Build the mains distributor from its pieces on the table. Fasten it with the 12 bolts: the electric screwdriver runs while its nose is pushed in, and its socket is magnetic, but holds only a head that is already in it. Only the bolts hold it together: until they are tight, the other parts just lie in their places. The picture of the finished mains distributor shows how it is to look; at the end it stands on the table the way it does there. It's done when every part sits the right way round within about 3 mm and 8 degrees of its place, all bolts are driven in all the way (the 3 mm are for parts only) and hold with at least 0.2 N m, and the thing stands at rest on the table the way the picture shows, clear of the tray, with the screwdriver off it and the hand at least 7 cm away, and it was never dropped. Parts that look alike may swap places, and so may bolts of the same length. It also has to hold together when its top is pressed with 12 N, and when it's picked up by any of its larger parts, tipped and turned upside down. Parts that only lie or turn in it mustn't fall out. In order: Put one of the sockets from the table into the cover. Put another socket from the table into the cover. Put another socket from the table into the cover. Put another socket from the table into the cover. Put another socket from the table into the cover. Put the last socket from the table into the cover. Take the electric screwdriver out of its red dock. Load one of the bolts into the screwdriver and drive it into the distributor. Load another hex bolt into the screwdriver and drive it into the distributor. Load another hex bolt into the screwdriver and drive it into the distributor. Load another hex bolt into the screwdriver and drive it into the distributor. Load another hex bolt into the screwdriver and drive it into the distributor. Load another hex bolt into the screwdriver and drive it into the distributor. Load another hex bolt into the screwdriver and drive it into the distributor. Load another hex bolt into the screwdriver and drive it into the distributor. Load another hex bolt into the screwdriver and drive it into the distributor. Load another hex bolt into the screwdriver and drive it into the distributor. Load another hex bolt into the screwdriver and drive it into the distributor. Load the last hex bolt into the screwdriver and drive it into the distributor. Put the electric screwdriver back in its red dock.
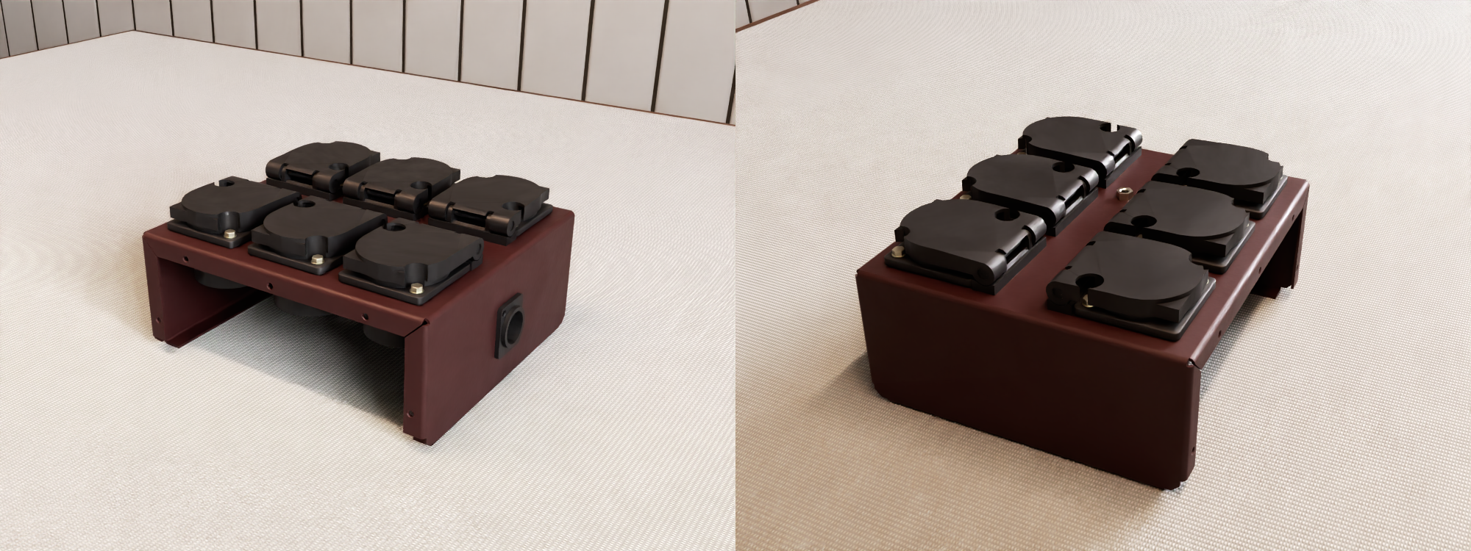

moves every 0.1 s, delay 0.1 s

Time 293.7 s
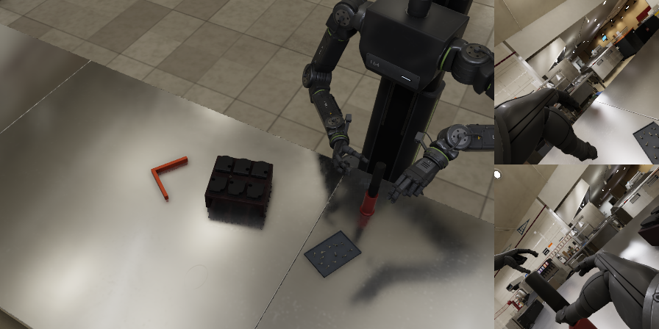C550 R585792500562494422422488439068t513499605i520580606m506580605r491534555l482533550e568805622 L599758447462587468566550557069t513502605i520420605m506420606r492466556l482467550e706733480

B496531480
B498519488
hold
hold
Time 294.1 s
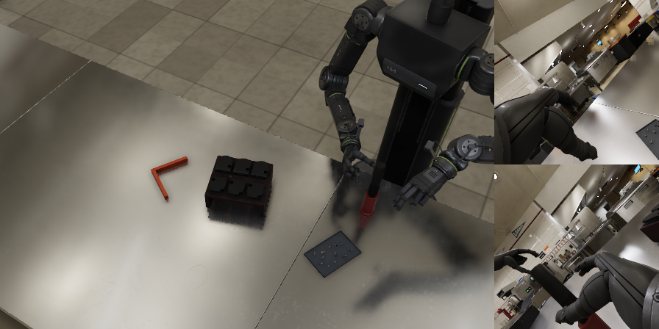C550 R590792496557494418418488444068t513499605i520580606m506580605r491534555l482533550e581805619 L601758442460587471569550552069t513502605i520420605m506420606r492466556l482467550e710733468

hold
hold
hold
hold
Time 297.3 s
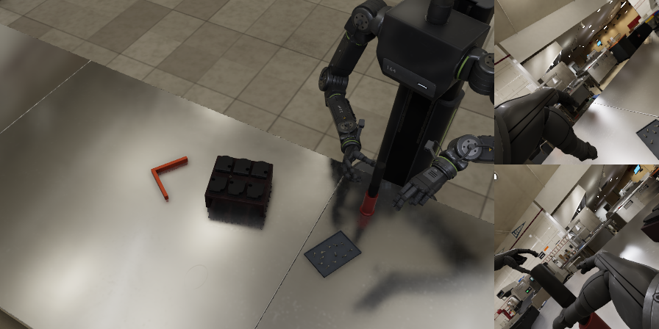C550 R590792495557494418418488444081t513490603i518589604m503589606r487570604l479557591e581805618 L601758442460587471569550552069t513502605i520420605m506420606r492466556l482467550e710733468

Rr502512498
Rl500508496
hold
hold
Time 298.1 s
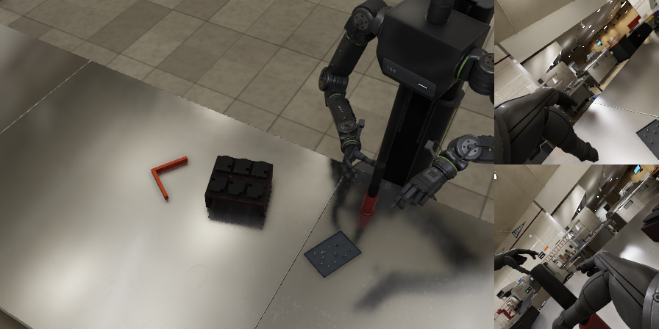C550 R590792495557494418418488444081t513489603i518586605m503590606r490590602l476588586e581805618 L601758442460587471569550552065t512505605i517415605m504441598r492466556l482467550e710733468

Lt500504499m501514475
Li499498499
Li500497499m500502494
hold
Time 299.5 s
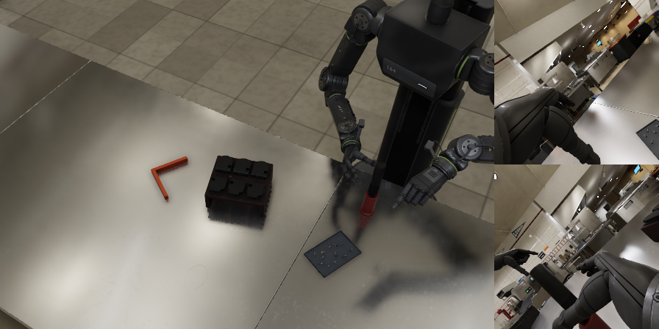C550 R590792495557494418418488444081t513490603i518586605m503589606r490590602l476587586e581805618 L601758442460587471569550552059t512510603i513413605m505464563r492466556l482467550e710733468

R516497476i500497500m500496500r500496500l500497501 Lt500488491i500510489
R520497470499499501500t500506501i500495500m500496500r500495500l500498501 Lt500489488i500509488
R522497469t499505500i500496500m500496500r500495500 Lt501490490i501510493
R521497472t499505500i500495500m500493500r500495500l500497502 Lt501489494i501510497
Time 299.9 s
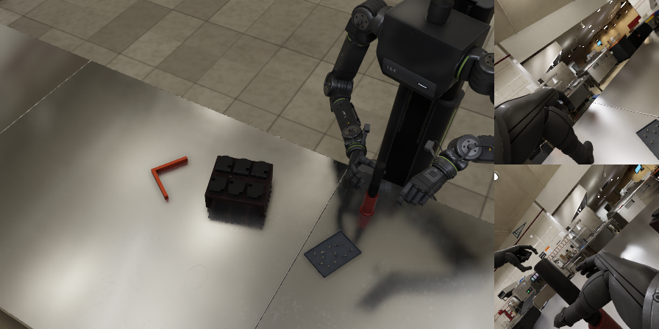C550 R594791488557493418418488444076t513495604i518583605m503585605r490584602l476584587e585806610 L601758442460587471569550552035t513494597i513429595m505464563r492466556l482467550e710733468

R518497477t500504500i500495500m500496500r500495500l500495503 Lt501490497i501509499
R515497481t500505500i500495500m500493500r500495500l501493503 Lt501491499i501511500
R512497485t500505500i500495500r500495500l501491503 Lt501491500i501511500
R510498489t500505500i500495500m500495500r500495500l500497501 Li501505500
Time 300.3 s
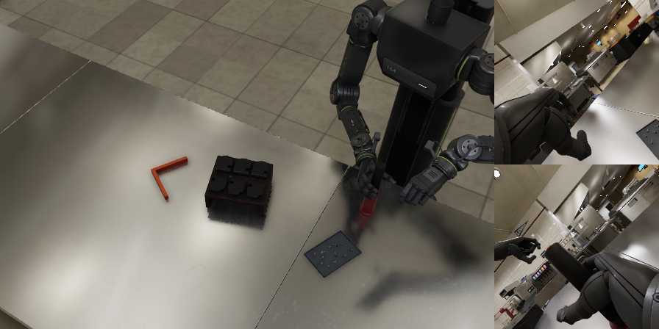C550 R601790479558493419419487443064t513501605i517576605m503578605r490578602l477579590e590806601 L601758442460587471569550552017t514482591i514442592m505464563r492466556l482467550e710733468

Rt500505500i500496500m500495500r500495500l500496501 Lt500495500i500504500m500499500
Rt500502500i500499500m500499500 Li500502499
R501499501499500500500t500508500i500496500m500498500 Lt500502498i501505498m500500499r500500499l501500499
Rt501513499i500493500m500496499 Lt500499498i501507497m500500497r500500497l501500498
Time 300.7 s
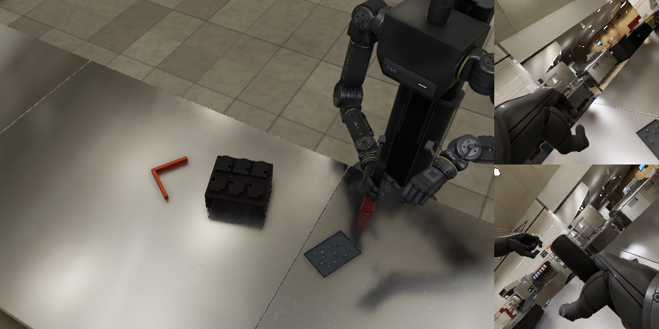C550 R603790476558494419419487443053t513507605i517571605m503572606r490572602l477573592e592806598 L601758442460587471569550552006t514475591i515448592m505464562r492466556l482467550e710733468

Rt500499500i501500500m500499500 Lt501495497i502508496
Rt500495500i500503500m500499500 Lm500500497r500500498l501500498
Rm500501500 Lt500495499i500503499m500500497r500500498l500500498
Ri500501500 Lt499501502i498493504m500500503r500500502l500500502
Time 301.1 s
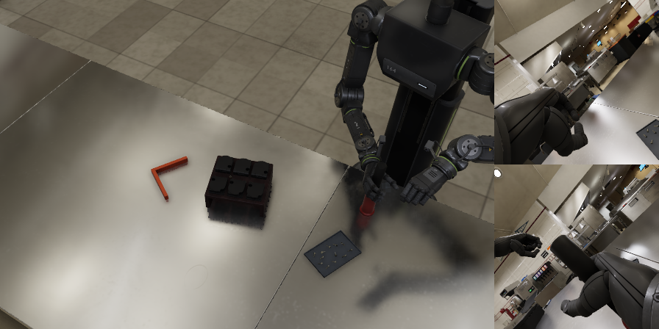C550 R603790476558493419419487443047t513510605i518569605m503570605r490572602l477573592e593806598 L601758442460587471569550552000t515471588i517457588m505464559r492466553l483467548e710733468

Lt499501503r500500502
Rt500504500i500496500m500496500r500496500l500497500
Rt500510500i500491500m500490500r500491500l500492500 Lt500500501r500500502
Rt500512500i500488500m500488500r500488500l500489500
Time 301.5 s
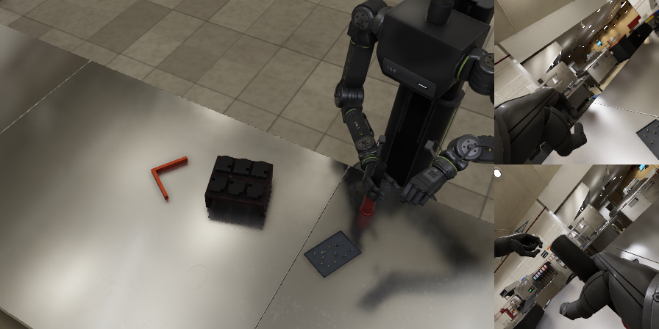C550 R603790476558493419419487443049t513509605i518570605m503570605r490571602l477572592e593806598 L601758442460587471569550552002t514471591i515450592m505464562r492466554l483467550e710733468

Rt500511500i500488500m500488500r500488500l500490500
Rt500510500i500488500m500489500r500488500l500490500
Rt500508500i500494500m500495500r500495500l500496500
Rt500504500i500496500m500496500r500495500l500495500
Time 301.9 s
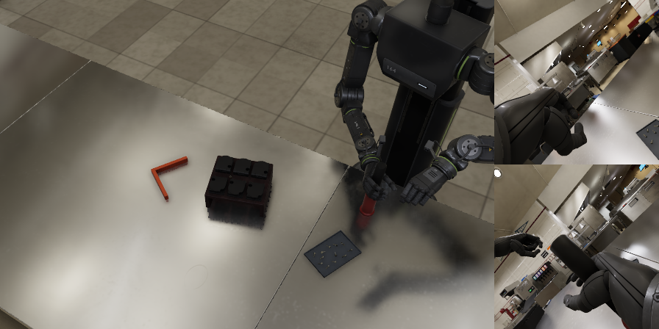C550 R603790476558493419419487443020t513522605i518555606m503555605r490556602l477558592e593806598 L601758442460587471569550552002t514471591i515450592m505464562r492466556l483467550e710733468

Rt500500499m500499500l500496500
Rt500506498i500495499m500497499
Rt501512496i500493497m500496498
Rt501515495i499492497m500495498
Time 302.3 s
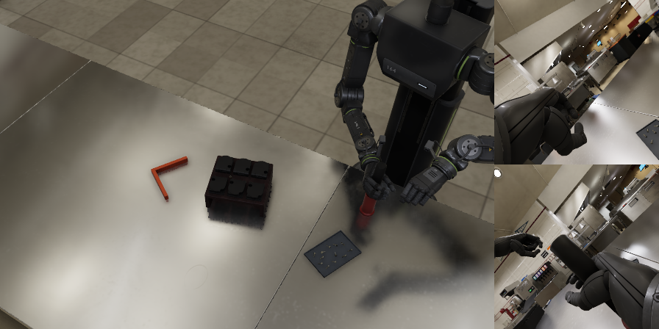C550 R603790476558493419419487443011t513527604i518550605m503551605r490551602l477553592e593806598 L601758442460587471569550552002t514471591i515450592m505464562r492466556l483467550e710733468

Rt501510497m500497499
Rt500504499r500494500l500494500
Rt499490504i501505502m500504502r499500500l500500499
Rt499488504m500504502r500502500
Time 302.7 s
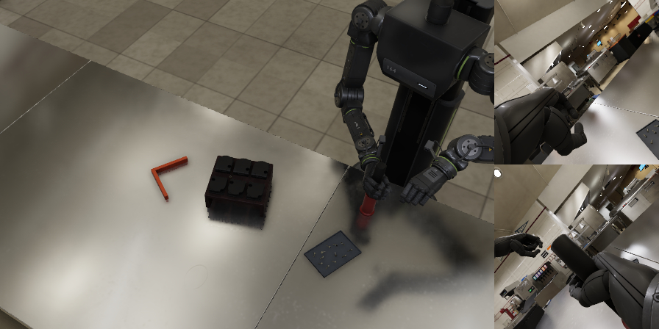C550 R603790476558493419419487443000t513537601i517546604m503547603r490550602l477551592e593806598 L601758442460587471569550552002t514471591i515450592m505464562r492466556l483467550e710733468

Rt500488503l500503500
hold
Rt501500500
Rt501504499i500497498m500499500
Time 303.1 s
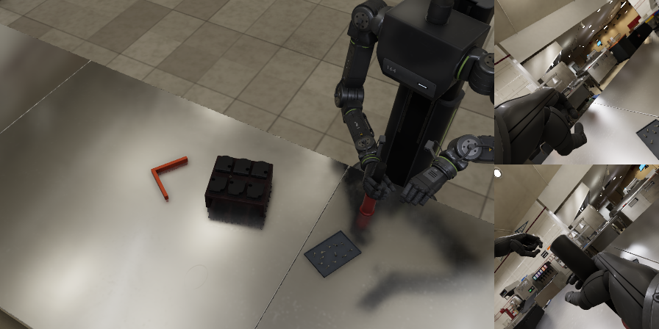C550 R603790476558493419419487443013t512525605i518550606m503551605r490551602l477553592e593806598 L601758442460587471569550552002t514471591i515450592m505464562r492466556l483467550e710733468

Rt505510497i499484487m501492494r500495497l501499499
Rt510516493i499479466m501483477r501484485l504489494
Rt511519488i500490456m501483460r502478467l506479480
Rt511521487i500498464m500493458r503486456l505480465
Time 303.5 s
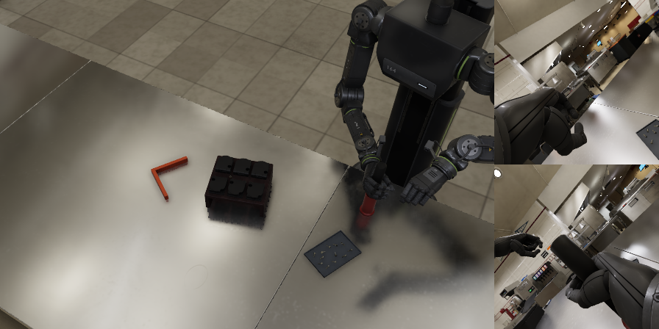C550 R603790476558493419419487443000t517530603i517536592m504541596r489544597l478549590e593806598 L601758442460587471569550552002t514471591i515450592m505464562r492466556l483467550e710733468

Rt508519486r500497465l501491465
Ri500502490m500501491l499500478
Rt502507493i500502490m500502492r499504487l499502484
Rt500504494i500503490m501503491r499505487l500503483
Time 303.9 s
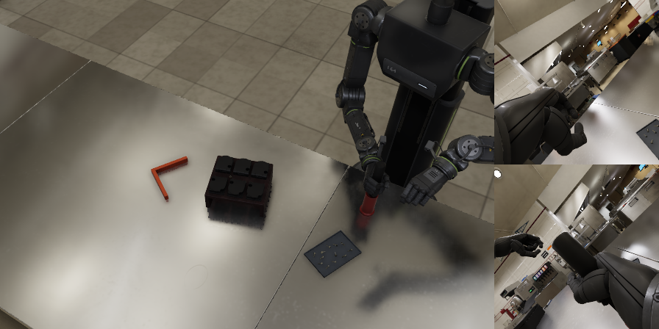C550 R604790476558493419419487443000t529549591i517532563m504531563r492528561l482529561e594806598 L601758442460587471569550552002t514471591i515450592m505464562r492466556l483467550e710733468

Rt500506495i500504489m501503490r499507488l500504482
Rt500507494i500505488m501503489r499507486l500506482
Rt500507495i500505487m500504488r499508486l499507481
Rt500505496i501506487r499508484
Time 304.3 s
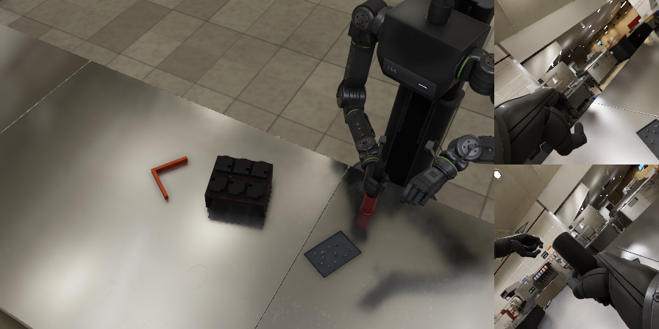C550 R604790476558492419418487444000t529552586i517532563m505531562r492528560l482528560e595806598 L601758442460587471569550552002t514471591i515450592m505464562r492466556l483467550e710733468

Rt500505497i501506486m500505487r499510485l499507480
Rt500506497m500506487r499509484l500506481
Rm500506486r499510484l500506480
Rr499509483
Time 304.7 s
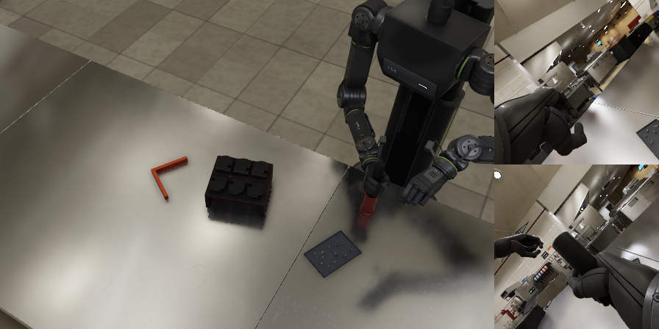C550 R604790476558492419418487444000t529553585i517532562m504531562r492527559l482528559e595806598 L601758442460587471569550552002t514471591i515450592m505464562r492466556l483467550e710733468

Ri500506485m500506485r499510484
Rt499507497r499510484l500507479
Rr499510483
Rt499508496i501506485m501506485l499508479
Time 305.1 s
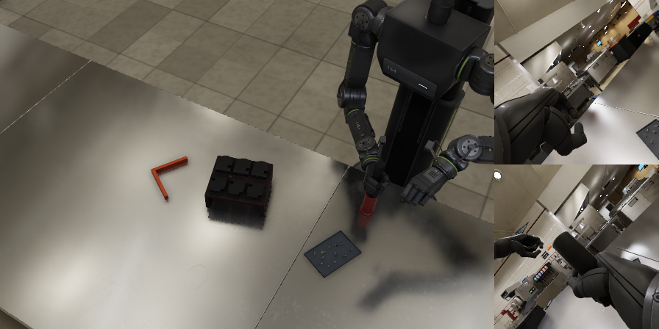C550 R604790476558492419418487444000t529553586i516532562m504530561r492527559l482527559e595806598 L601758442460587471569550552002t514471591i515450592m505464562r492466556l483467550e710733468

hold
Rt499509494r499510483l499508478
Rm500506484l499508479
Ri501506484r499510482l498509479
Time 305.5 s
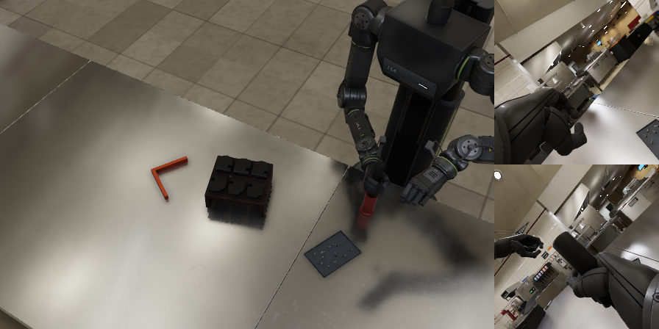C550 R604790476558492419419487444000t529553587i517531562m505530561r492526558l483525557e596806598 L601758442460587471569550552002t514471591i515450592m505464562r492466556l483467550e710733468

Rt499510493l498510479
hold
Ri500506484m500506483
hold
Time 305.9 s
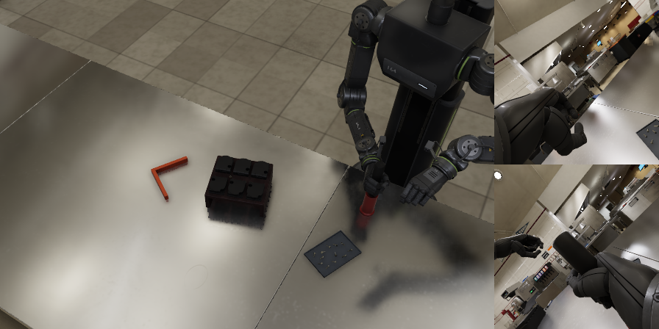C550 R604790475558491419419487444000t529554586i517531561m505530561r493526558l483524556e596806598 L601758442460587471569550552002t514471591i515450592m505464562r492466556l483467550e710733468

Rt499510493i500505483r499510482l499511480
hold
Rt498511492
hold
Ri501505482m501506483
hold
Rt499510493m501506482
Rm500506482
Rr498511482
hold
